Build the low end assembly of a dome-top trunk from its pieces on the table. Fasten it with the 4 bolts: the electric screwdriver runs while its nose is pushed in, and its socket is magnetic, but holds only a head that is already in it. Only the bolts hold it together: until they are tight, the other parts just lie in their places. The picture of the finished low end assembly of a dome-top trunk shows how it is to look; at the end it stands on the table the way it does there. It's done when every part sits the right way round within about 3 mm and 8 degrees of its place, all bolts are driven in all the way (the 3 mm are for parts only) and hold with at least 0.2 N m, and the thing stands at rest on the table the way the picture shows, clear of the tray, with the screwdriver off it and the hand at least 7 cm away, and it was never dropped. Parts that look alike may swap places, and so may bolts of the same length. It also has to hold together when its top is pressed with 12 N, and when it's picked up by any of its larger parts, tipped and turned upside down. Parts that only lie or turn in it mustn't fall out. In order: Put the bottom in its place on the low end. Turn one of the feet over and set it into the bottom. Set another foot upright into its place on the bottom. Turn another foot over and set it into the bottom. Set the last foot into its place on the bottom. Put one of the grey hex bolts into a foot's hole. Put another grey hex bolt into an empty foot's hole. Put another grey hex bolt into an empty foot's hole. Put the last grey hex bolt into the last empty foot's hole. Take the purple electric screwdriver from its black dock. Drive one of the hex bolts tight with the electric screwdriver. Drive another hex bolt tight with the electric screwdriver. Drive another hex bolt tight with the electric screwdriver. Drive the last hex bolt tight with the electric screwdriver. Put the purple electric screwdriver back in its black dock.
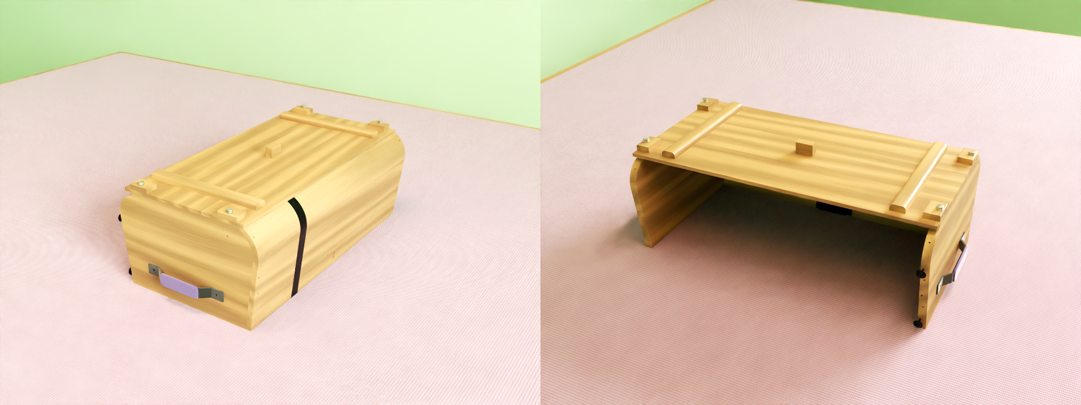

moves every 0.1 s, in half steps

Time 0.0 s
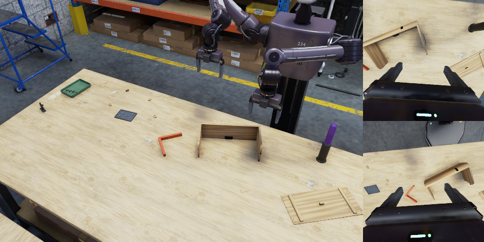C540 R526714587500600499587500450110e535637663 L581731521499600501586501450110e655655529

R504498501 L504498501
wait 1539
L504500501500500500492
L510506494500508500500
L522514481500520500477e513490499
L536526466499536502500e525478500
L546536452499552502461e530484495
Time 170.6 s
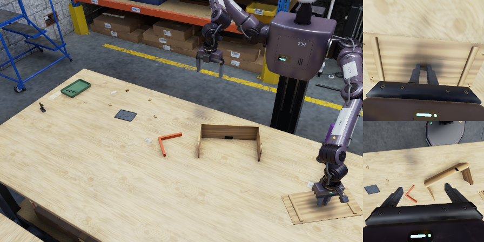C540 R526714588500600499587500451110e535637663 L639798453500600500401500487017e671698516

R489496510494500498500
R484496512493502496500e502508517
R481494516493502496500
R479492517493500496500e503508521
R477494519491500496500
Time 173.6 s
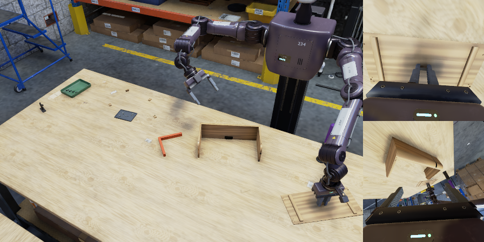C540 R525736569557567453577476559110e518687671 L639798454500600500401500487017e670698516

R513498472490474516500 Le493504502
R509500480492478514500e491480464
R506498485492482514500
R502492486492482516500e495466472
R501496490495484513500
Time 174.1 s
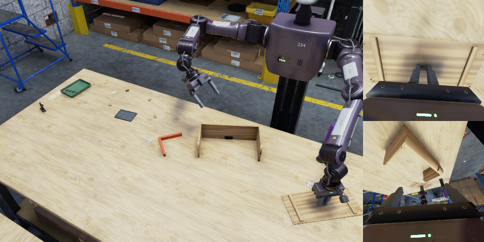C540 R526736563557571459566490575110e516682663 L639798453500600500401500487017e671698516

R498498491495488511500e496478476
R497498495497490510500
R499496498497492510500
R499498498498494508500e502486486
R501496498499496504500
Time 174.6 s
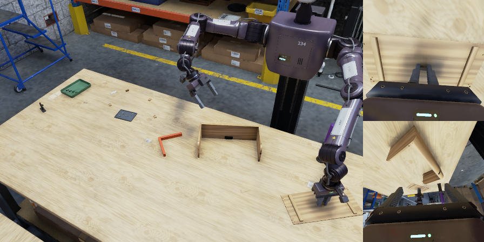C540 R525736561554575462558499581110e515678659 L639798453500600500401500487017e671698516

R500494500499498502500
hold
hold
hold
hold
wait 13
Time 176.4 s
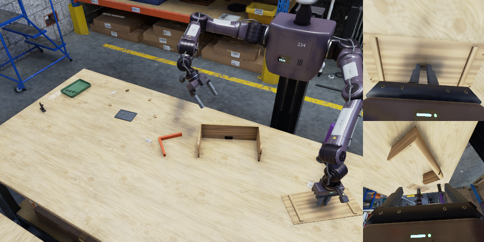C540 R525736561553576463557500582110e516677659 L639798453500600500401500487017e671698516

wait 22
L503490505
L503480505
L502470507506494502500
L503466511513486505500
L502460517522476512500
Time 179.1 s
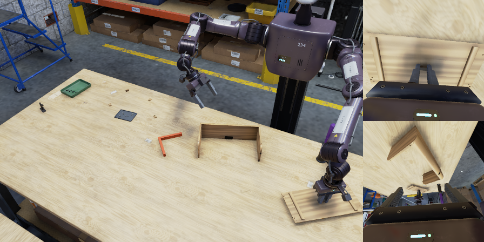C540 R525736561553576463557500582110e516677659 L639793454499600503401500483017e671696516

L504452524531464516500
L503444528535460517500
L502442532537460518500
L505442534537460518500
L510440534536460520500e542470488
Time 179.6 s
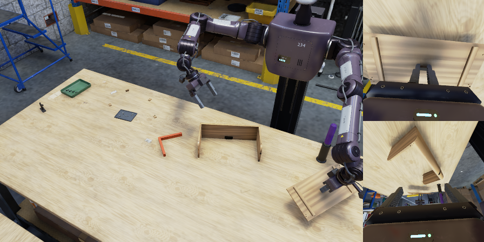C540 R525736561553576463557500582110e516677659 L639778460476592531415496447017e668696516

L510442534538460520500e557464486
L506444533538460520500e561470489
L505450530535464517500e555480494
L502454523528468513500
L504466518520476509500e537496499
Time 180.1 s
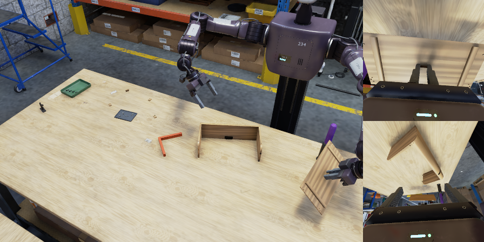C540 R525736561553576463557500582110e516676659 L641764467448573545440506420017e684687514

L503476511514486508500
L502486509509492506500e513500499
hold
L503498505
hold
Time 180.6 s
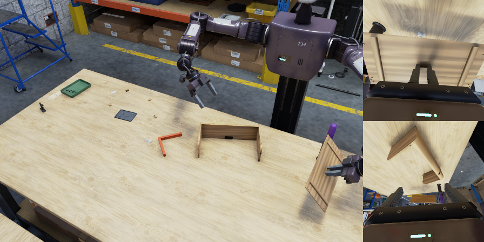C540 R525736561553576463557500582110e516676659 L641761468442567546446510417017e689687514

hold
hold
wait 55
B500496500
B499487500
B498476501
